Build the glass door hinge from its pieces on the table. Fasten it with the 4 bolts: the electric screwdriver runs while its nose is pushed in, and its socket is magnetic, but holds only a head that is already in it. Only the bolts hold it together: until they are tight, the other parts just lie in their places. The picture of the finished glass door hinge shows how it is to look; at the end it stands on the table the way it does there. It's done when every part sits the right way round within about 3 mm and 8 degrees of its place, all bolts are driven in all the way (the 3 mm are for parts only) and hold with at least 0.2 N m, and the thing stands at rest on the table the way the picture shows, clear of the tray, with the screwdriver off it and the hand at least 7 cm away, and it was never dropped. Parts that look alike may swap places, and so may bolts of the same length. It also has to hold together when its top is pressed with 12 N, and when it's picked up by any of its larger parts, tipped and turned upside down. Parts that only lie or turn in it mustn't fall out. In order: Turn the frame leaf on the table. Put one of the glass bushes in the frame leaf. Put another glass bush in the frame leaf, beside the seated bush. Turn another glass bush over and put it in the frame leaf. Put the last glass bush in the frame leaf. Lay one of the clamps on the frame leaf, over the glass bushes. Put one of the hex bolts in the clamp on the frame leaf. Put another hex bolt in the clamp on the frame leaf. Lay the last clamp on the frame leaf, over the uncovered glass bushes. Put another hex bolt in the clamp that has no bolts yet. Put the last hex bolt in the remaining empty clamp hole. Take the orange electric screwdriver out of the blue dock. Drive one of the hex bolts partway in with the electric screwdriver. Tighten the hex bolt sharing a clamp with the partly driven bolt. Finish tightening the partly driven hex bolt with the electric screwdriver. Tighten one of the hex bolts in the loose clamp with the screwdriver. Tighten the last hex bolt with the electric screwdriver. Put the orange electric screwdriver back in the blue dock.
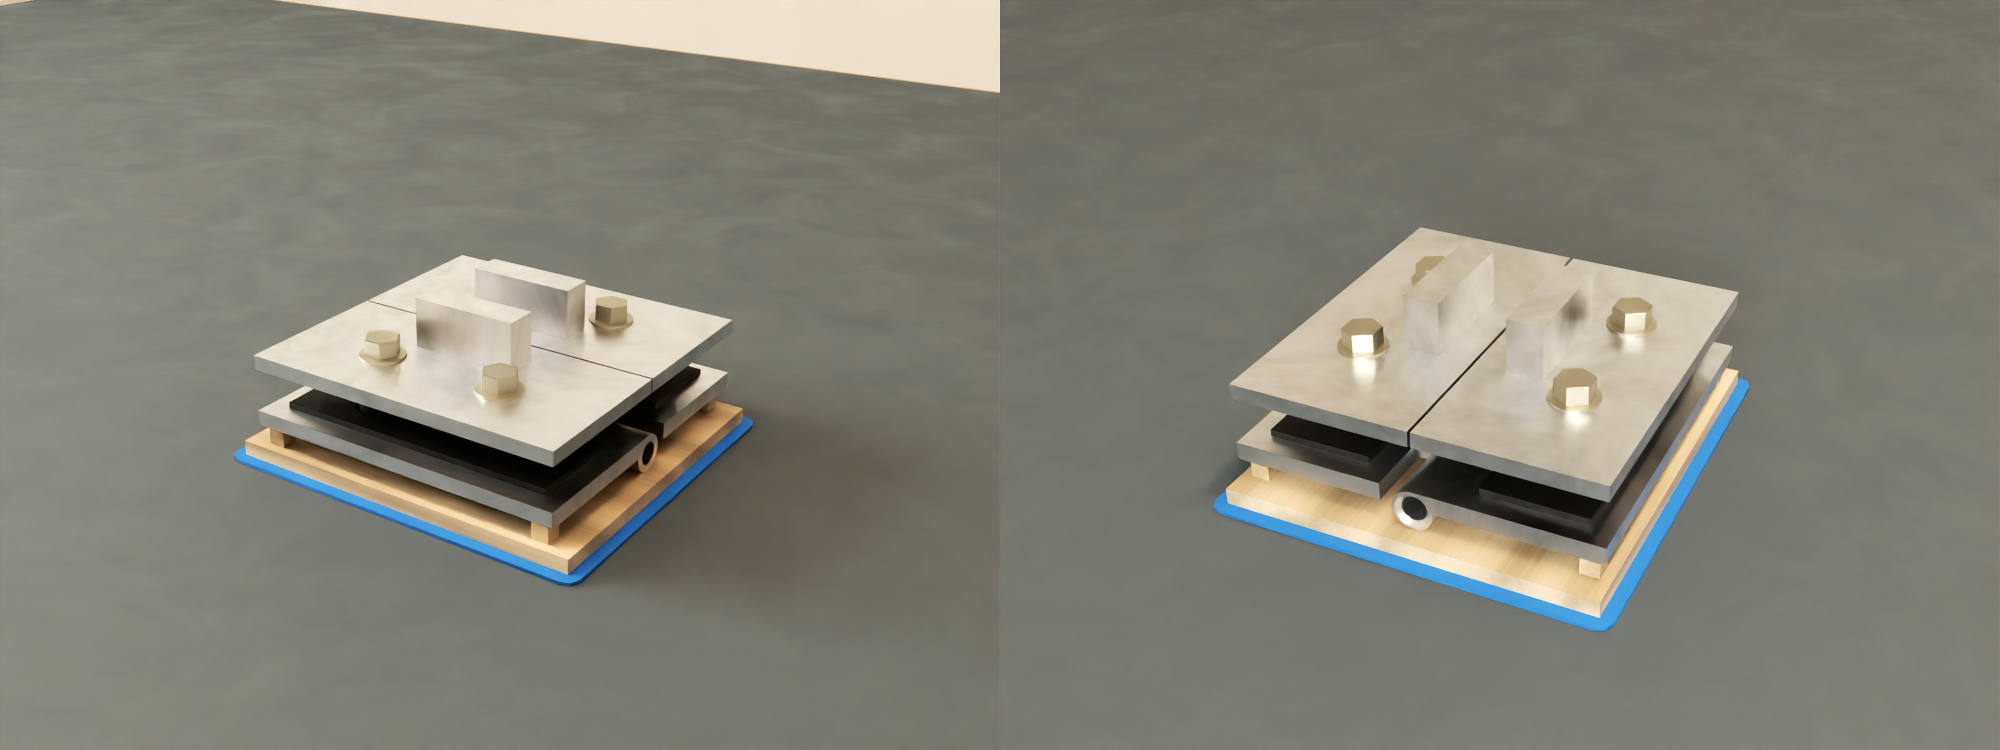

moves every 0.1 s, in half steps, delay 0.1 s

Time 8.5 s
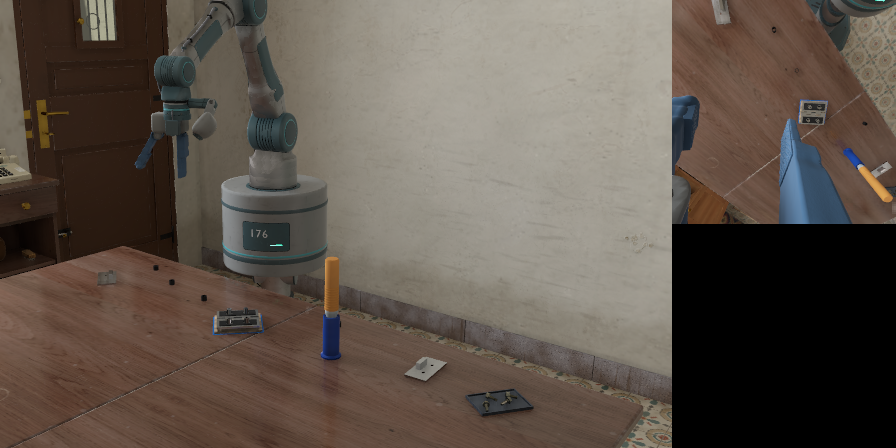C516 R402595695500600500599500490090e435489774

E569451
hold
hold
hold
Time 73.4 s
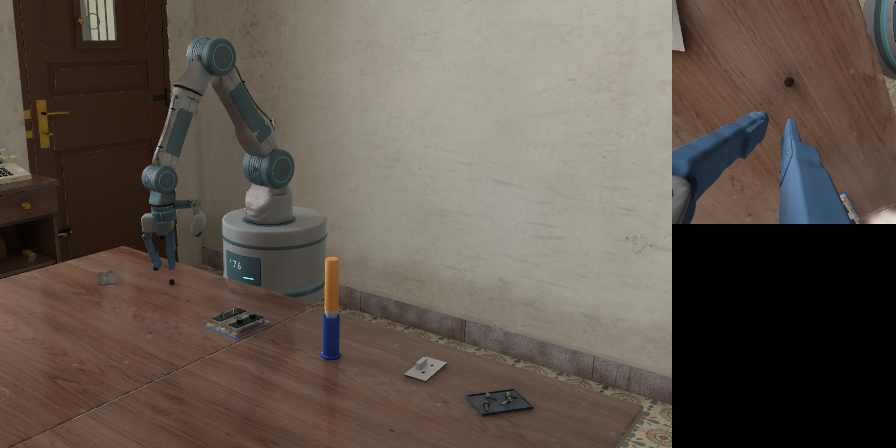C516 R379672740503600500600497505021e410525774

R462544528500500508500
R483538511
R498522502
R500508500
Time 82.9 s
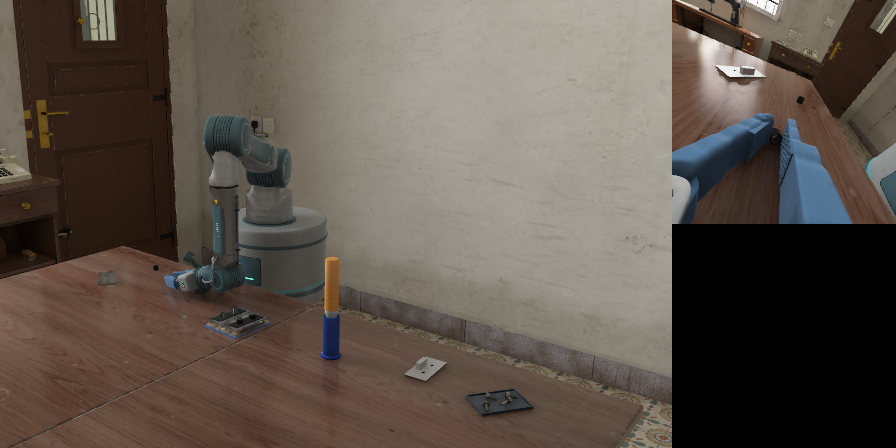C516 R382684753429526566566490575015e430572721

hold
R499498503500500500514
R499498503500500500508
hold
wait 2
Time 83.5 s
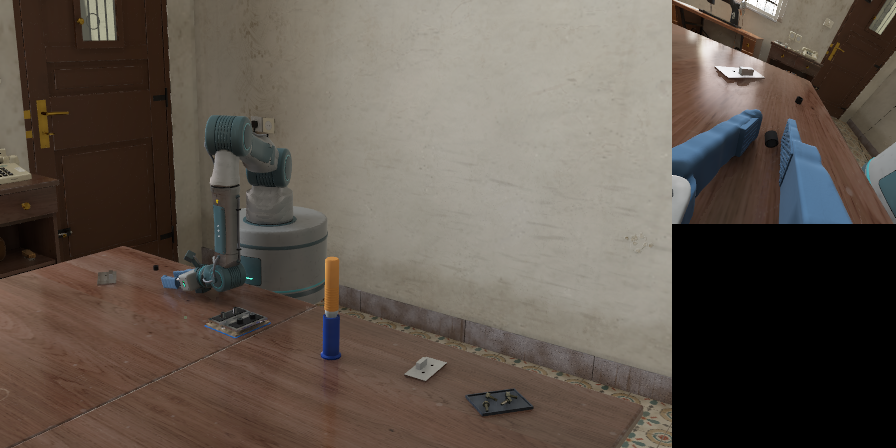C516 R382683753429525566566491575023e430572721

R498500501
hold
R496500501497498497500
R497500503495494493500
R495498504491488488500
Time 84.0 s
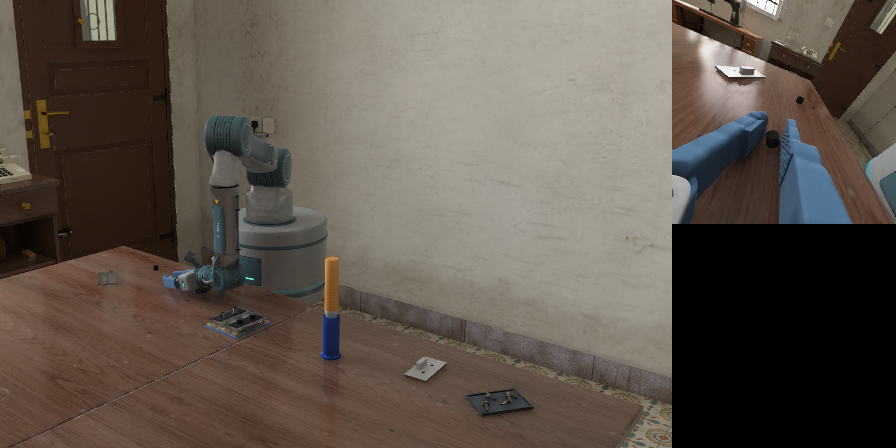C516 R382684753429527565565490576022e430571722

R495498504486482486500
R495498504483484479500
R498498505483490472500
R498498505484496470500
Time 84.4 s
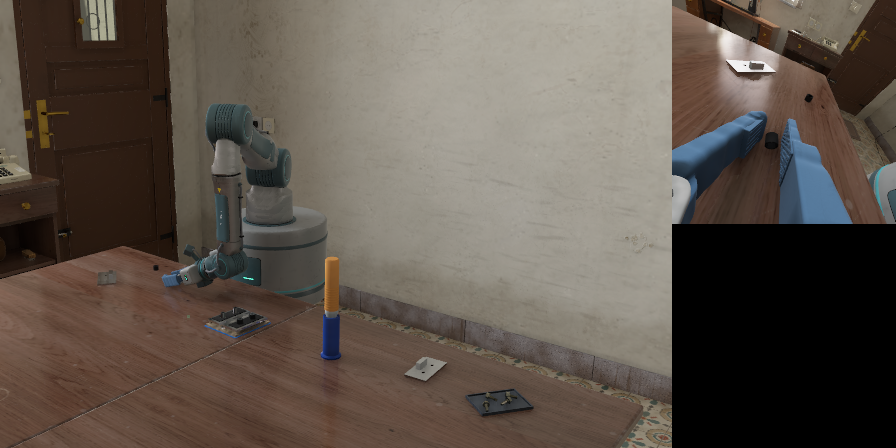C516 R381684754426539555556491582023e430563725

R499500503485498467500
R498500501486500465500
R499502503487500467500
R499502503487500467500
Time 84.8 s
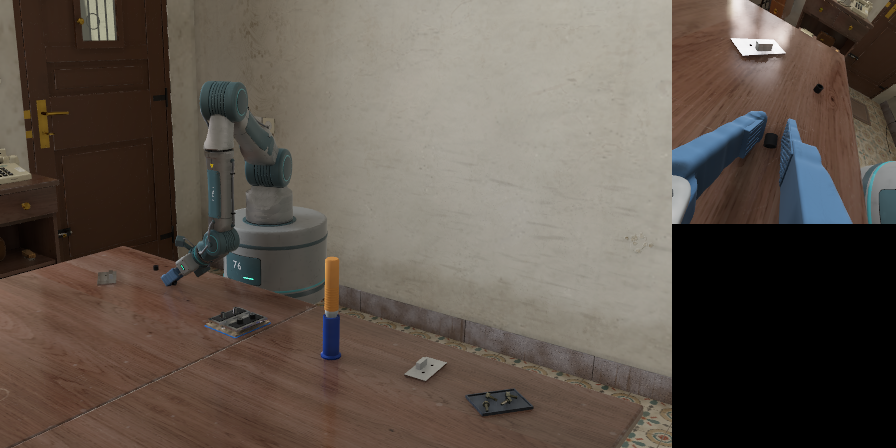C516 R381684754437561547551487585023e425550735

R500502504487502467500
R499502503486502465500
R501502502486500465500
R501500502487500467500
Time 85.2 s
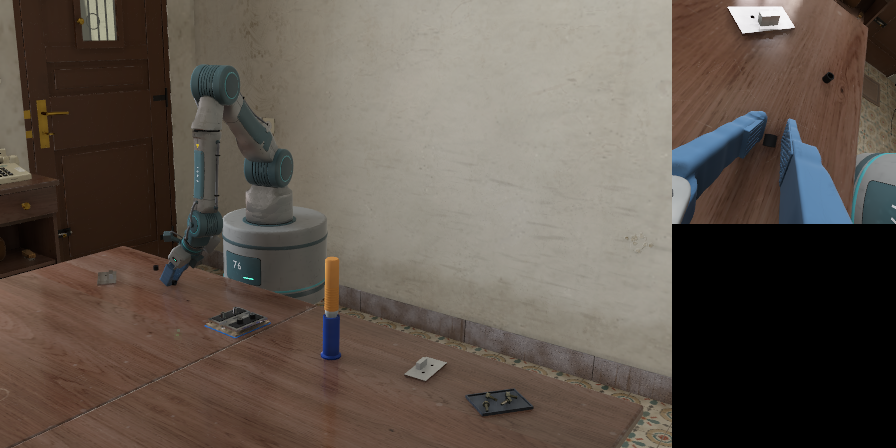C516 R381685754455579541548483586023e418540746

R503500503487500467500
R503500501487500467500
R502500499485500467500
R502502499485500467500
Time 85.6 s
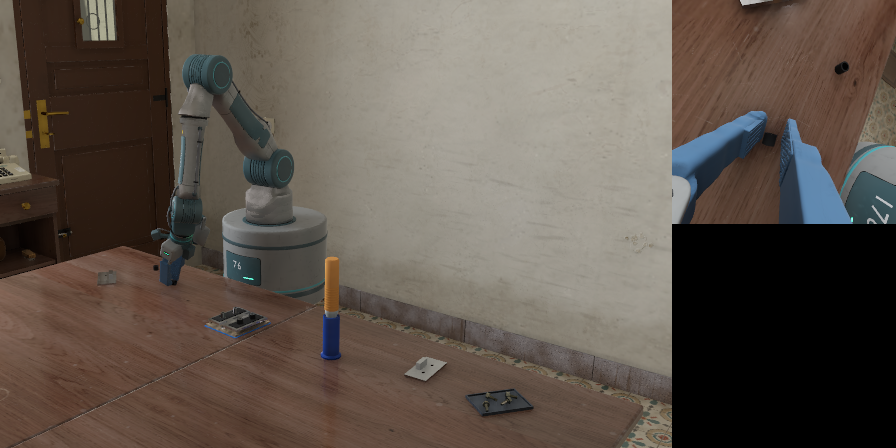C516 R381685754476591532543480588023e411535757

R500500500487500467500
R500500500487500468500
R504500499488500470500
R504500500491500478500
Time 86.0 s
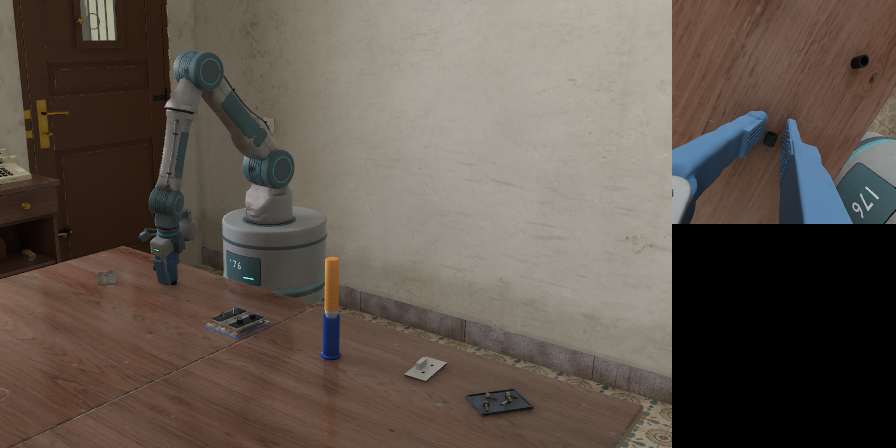C516 R381685754498597523538479590023e404534764

R504498500494500485500
R503496501496500491500
hold
hold
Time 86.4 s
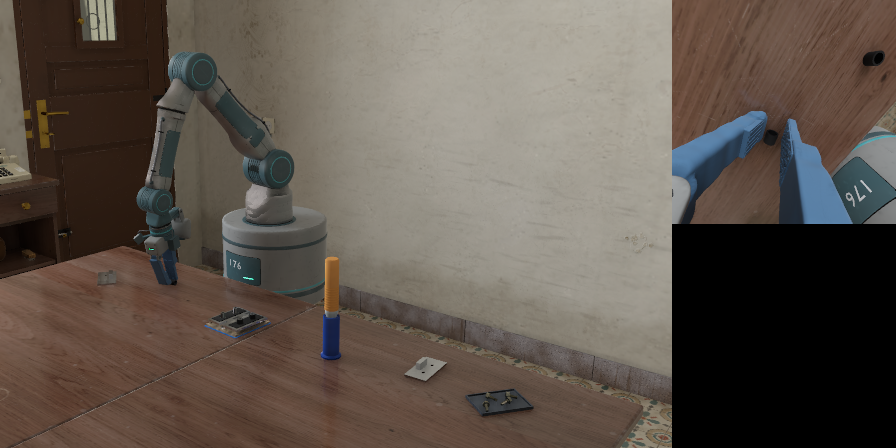C516 R381685754510598518536479591023e399534767

hold
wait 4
R504502500498502501500
R506506498498506501500
R507506497501508502500
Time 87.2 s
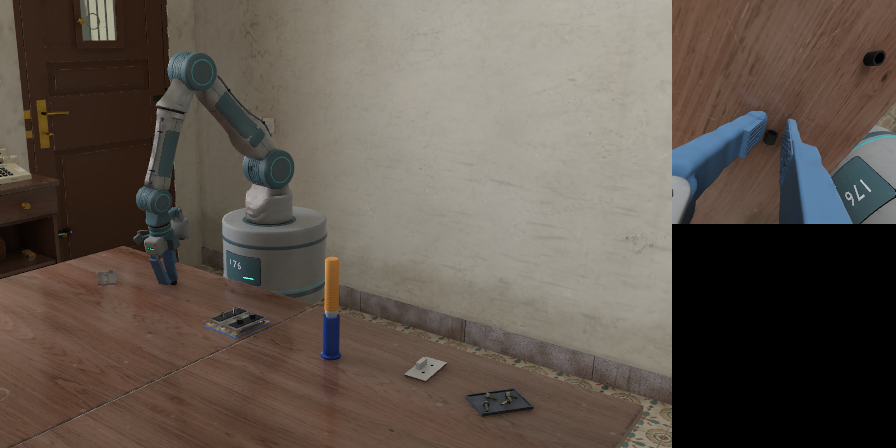C516 R381686754510598518536480591023e399534767

R507506497501508502500
R506506499
R504506500498502501500
R503504503
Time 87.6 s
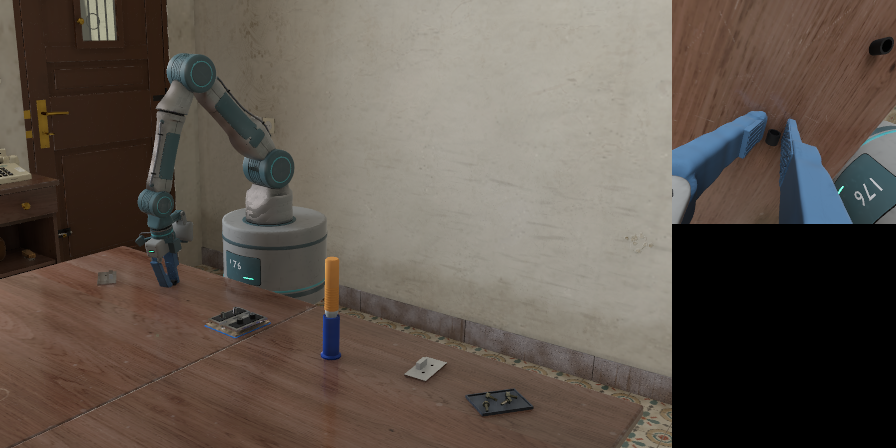C516 R382687753510598517541480589023e399535766

hold
R504504503501500497490
R504504503501500497490
R504504503500500500490
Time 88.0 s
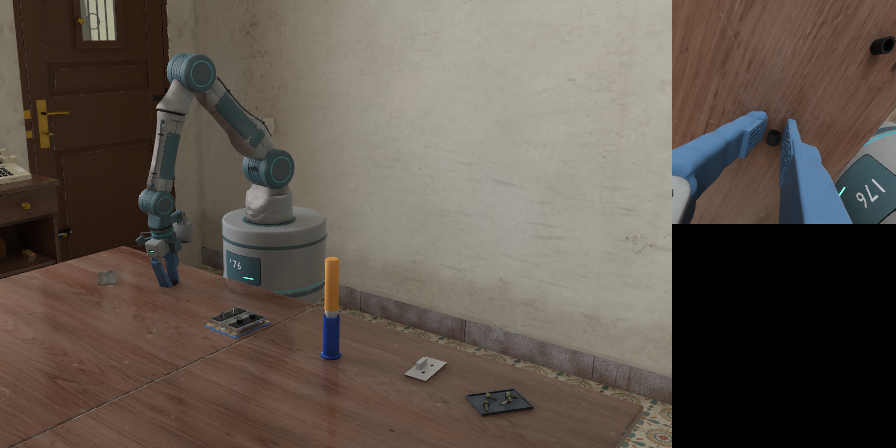C516 R382687753510598517541481589023e399535766

R504504503500500500492
R504504503499500498493
R504504503502500499493
R503504503502500499493
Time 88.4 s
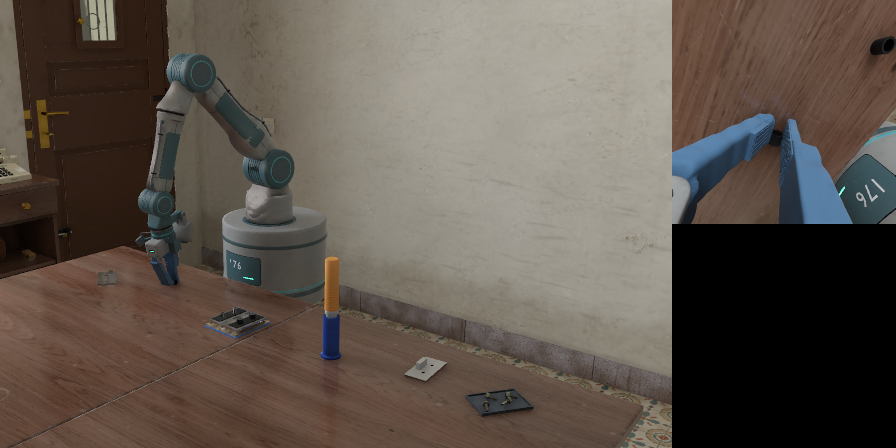C516 R382687753510598516541481589014e399535766

hold
hold
hold
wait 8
R503492501
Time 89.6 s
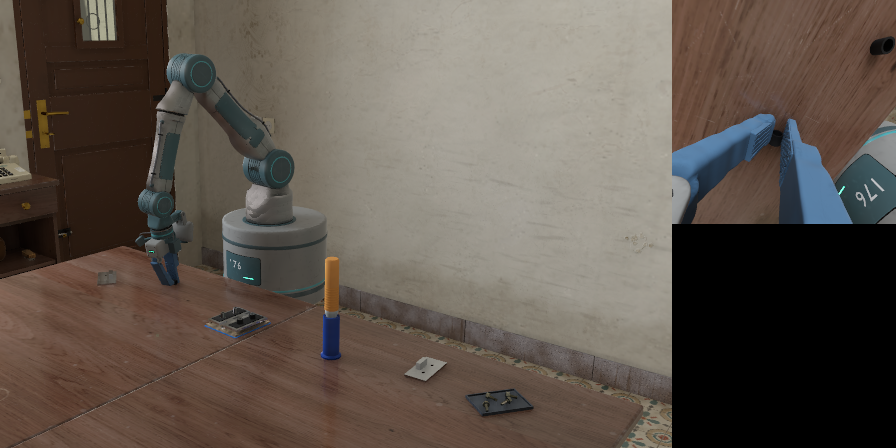C516 R382687753510598517541480589013e399535766

R504478500500500500500
R511460490502494508500
R520448477505484515500
R530450465508478523500
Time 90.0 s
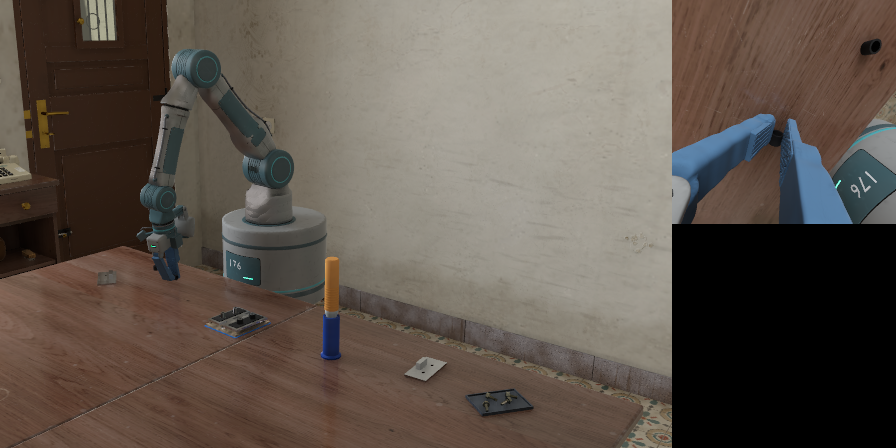C516 R383682751506598518539481590013e403532767

R534460456508476525500
R538468451507474525500
R539472450506474525500
R540476453505476528500
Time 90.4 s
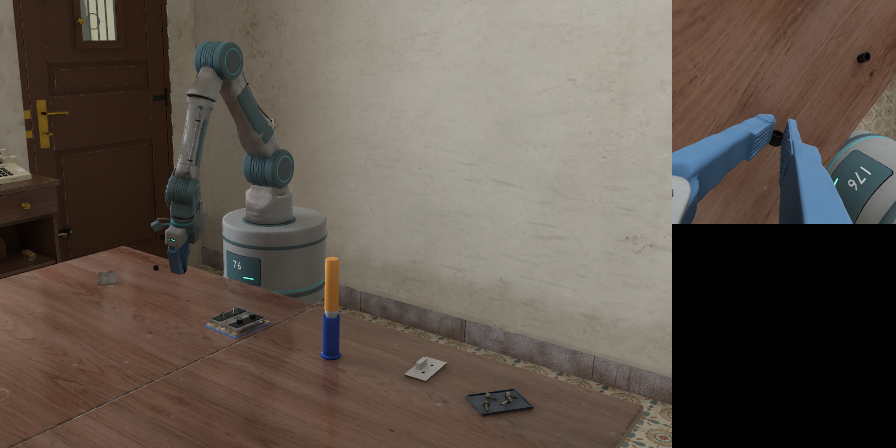C516 R392673740482596523524481595013e422526763

R538480454502476528500
R536484456500476526500
R535484456499476526500
R533484456500474528500
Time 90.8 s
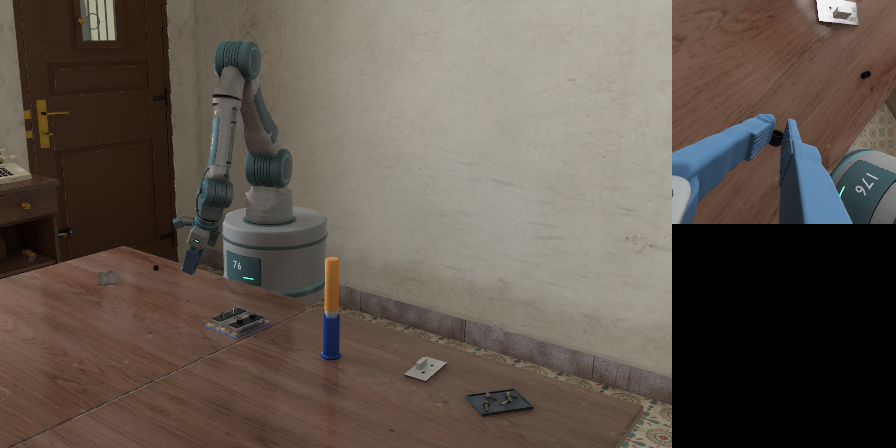C516 R399670732462590520512484598013e432526759

R531484455499474528500
R531486453495476528500
R534486452494476528500
R536486452493476527500
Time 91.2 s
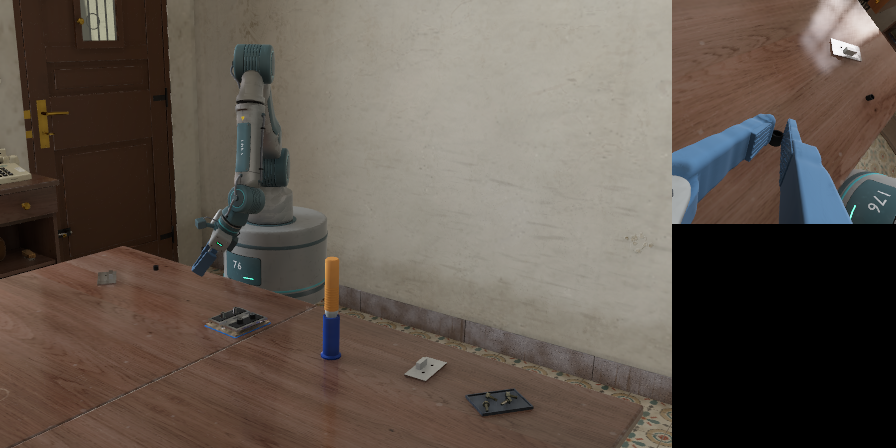C516 R408667720439579508495486599013e447529753

R536486453492476527500
R536488452491474527500
R537488449488474526500
R540492449486476525500
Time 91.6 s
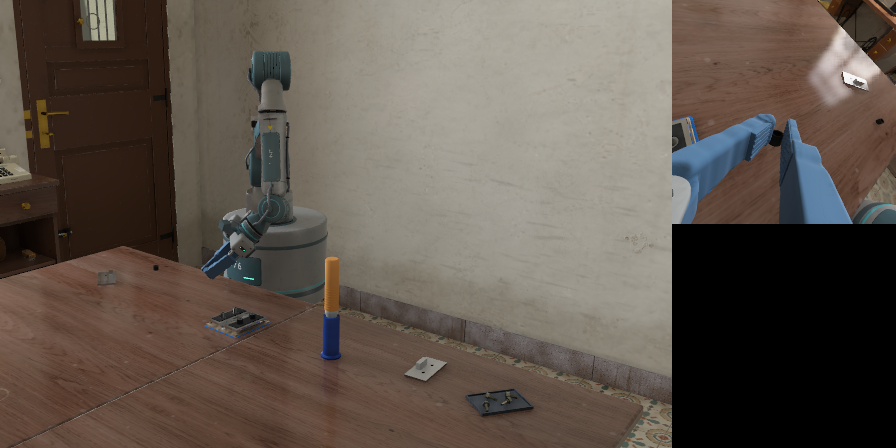C516 R415665711426567493481490598013e456532750

R540494450487476525500
R541496447487476525500
R542494446484476523500
R545500446483476523500
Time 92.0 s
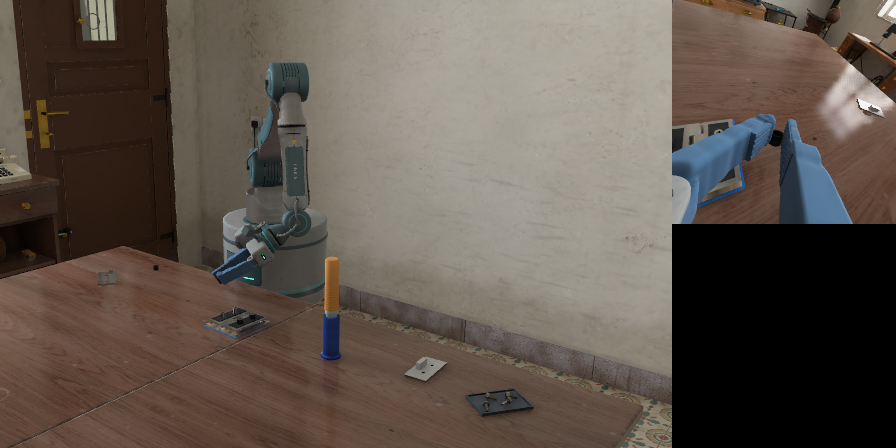C516 R425664697418549471464495593013e469541742

R548508448482476522500
R538520459485480519500
R522530473488486514500
R507534488493492508500
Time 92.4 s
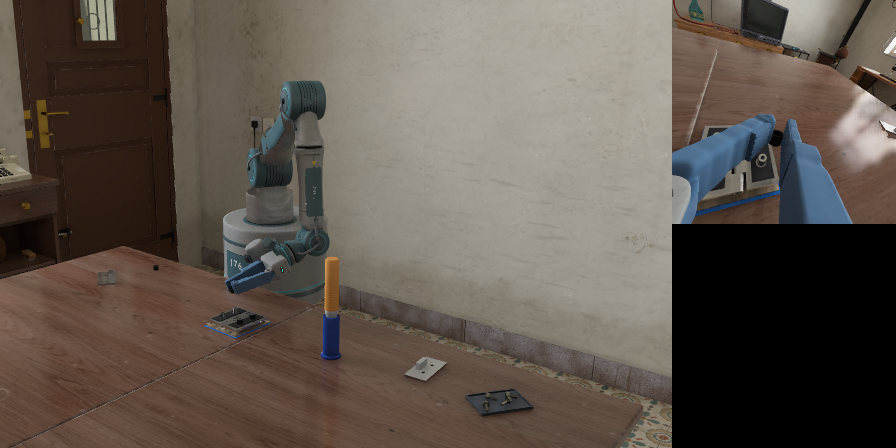C516 R433669688417533455452499588013e479554735

R502532497
R499520502500498500500
hold
hold
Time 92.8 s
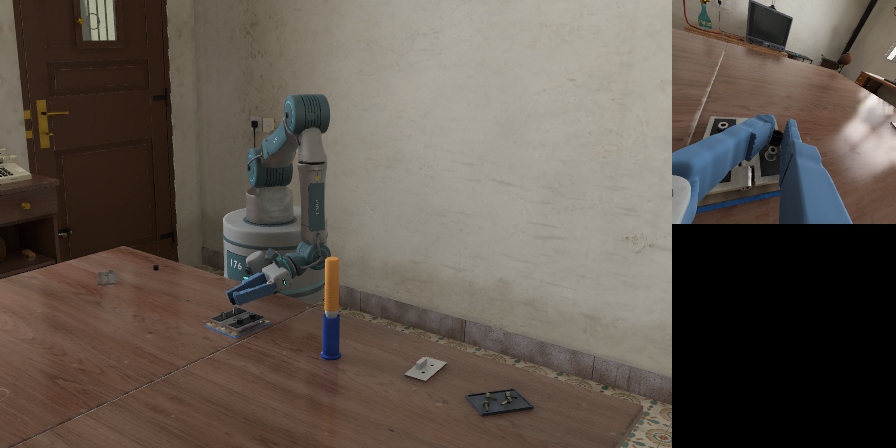C516 R433674687418532453450499587013e480559732

hold
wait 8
R499500502
R499504502500502500500
R497508501
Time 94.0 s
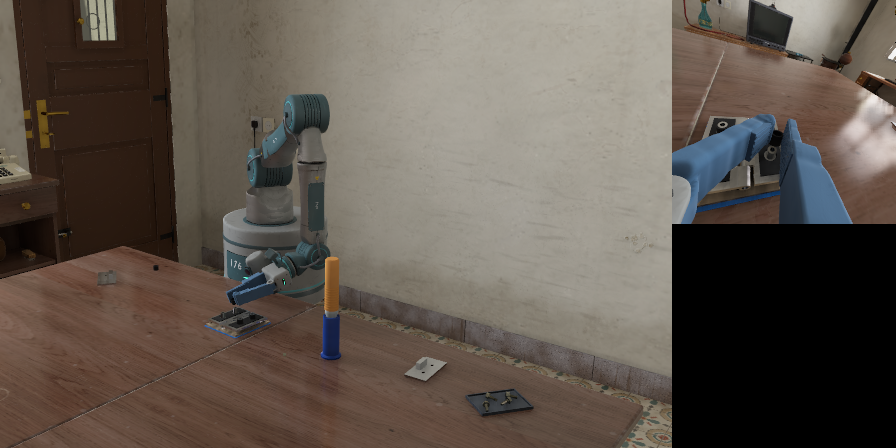C516 R433674687418532453450499587013e480559732

R498508503
R498506503
R501504503
hold
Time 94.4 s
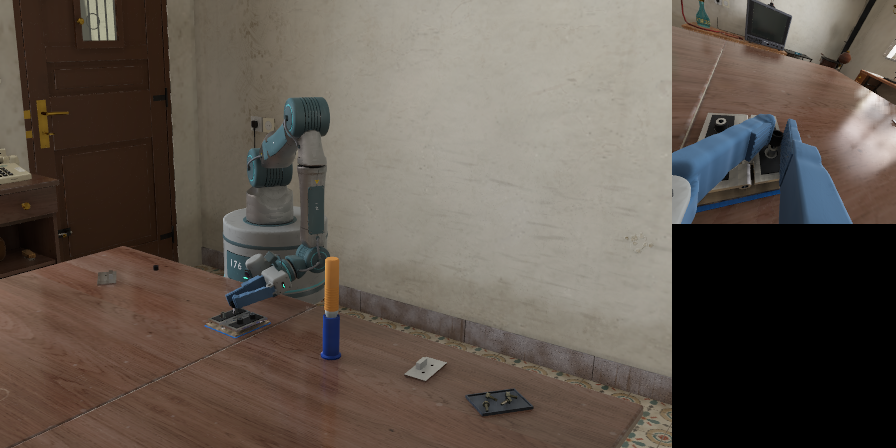C516 R432676687417532454451499587013e480561731

R501500503
hold
R501500503
hold
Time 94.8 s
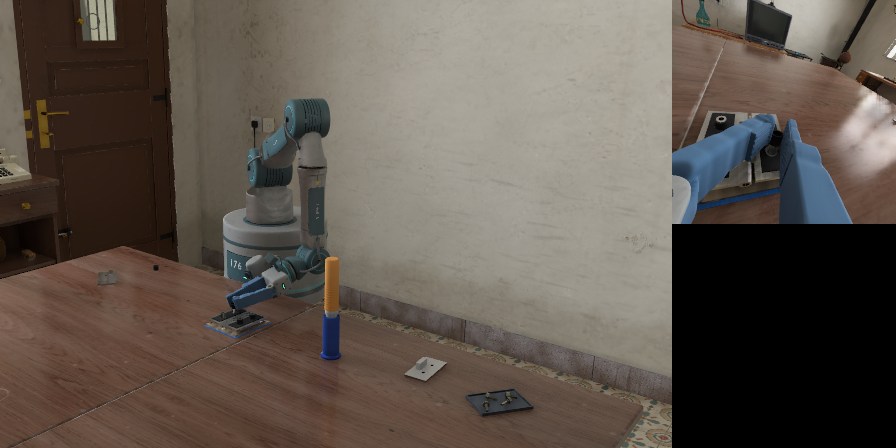C516 R433676687417532454451499587013e480561731

R502500504
R504500505
hold
R502498504498500503500
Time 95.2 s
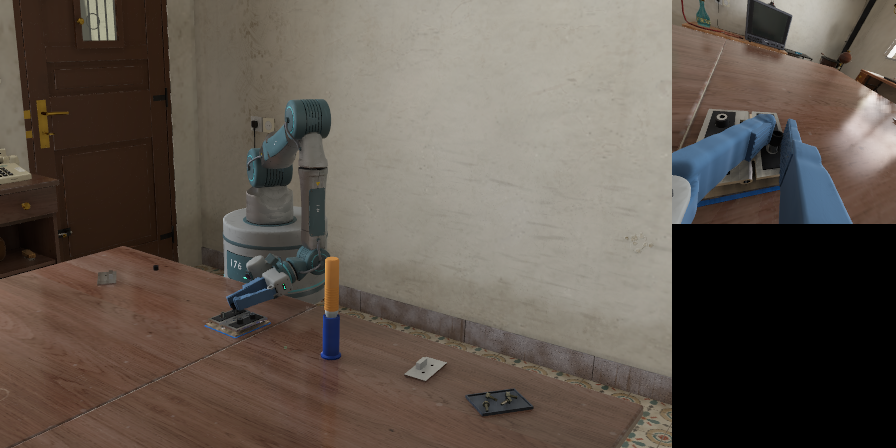C516 R433677688417532454451499587013e481562731

R504498505495500511500
R504496505490500520500
R506496506488500523500
R506496506487500523500
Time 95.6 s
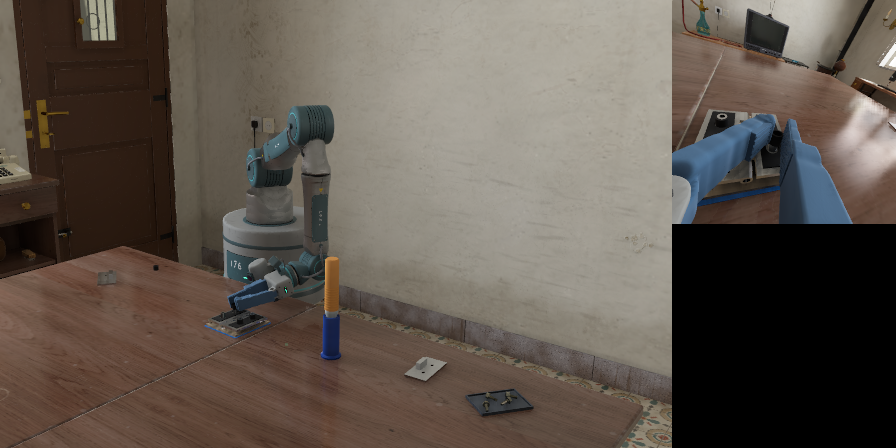C516 R433677688415523453452498587013e484567729

R505494506489500519500
R505494504492500514500
hold
R500496503
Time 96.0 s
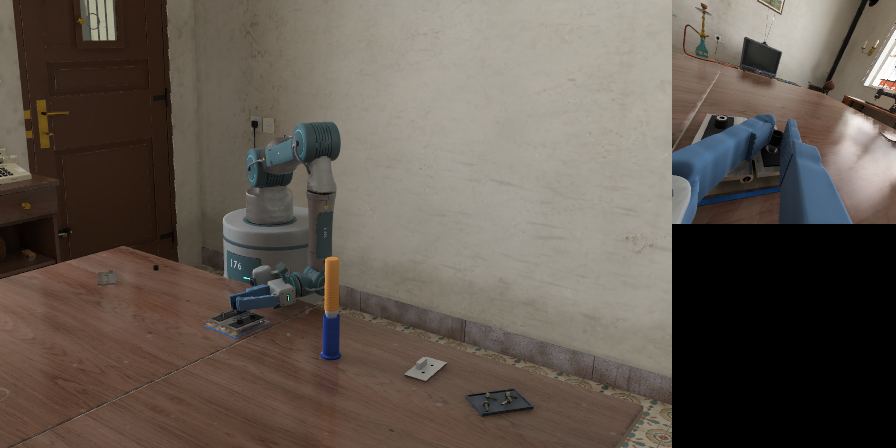C516 R434677688412507452452498588013e487577726

R500498503
R499500501
hold
R499500501
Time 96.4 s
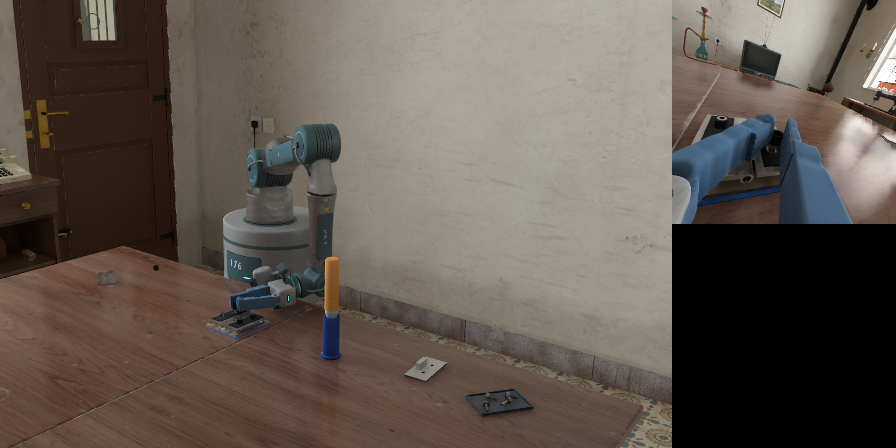C516 R434677688412506452452498588013e487578726

hold
hold
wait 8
R500498503
R500502503
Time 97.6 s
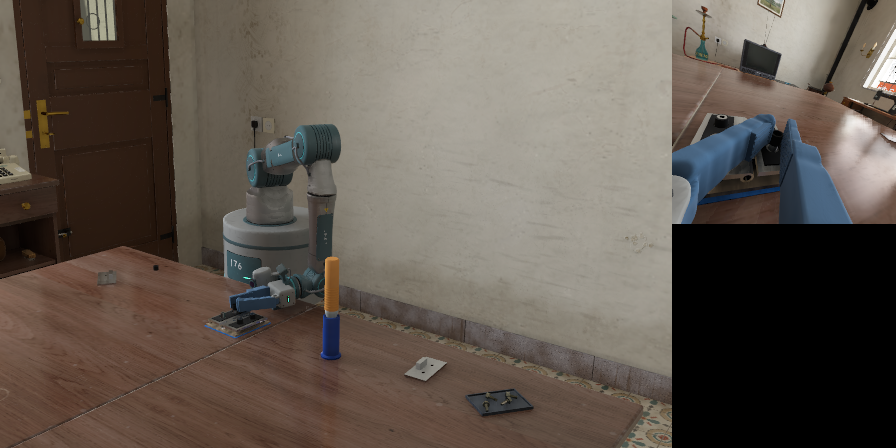C516 R434677688412507452452498588013e487578726

R497506503499500501514
R497504503499500501509
hold
hold
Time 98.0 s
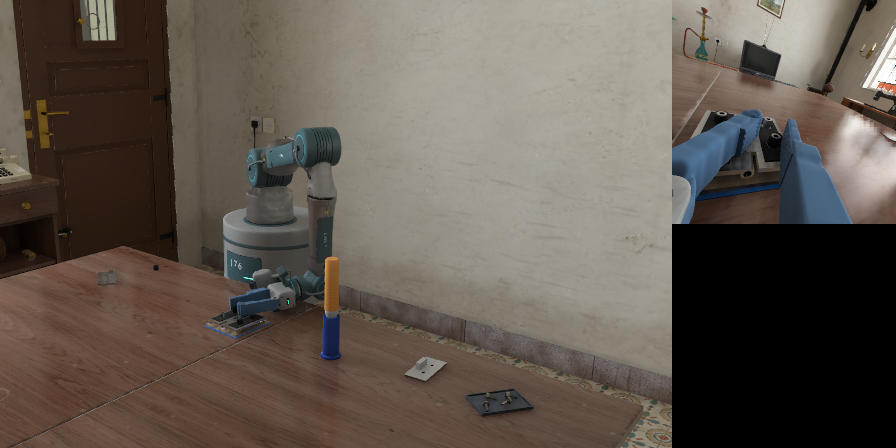C516 R434678688412506452452498588026e487579725

R500494503
R504488504
R508482506
R515472510
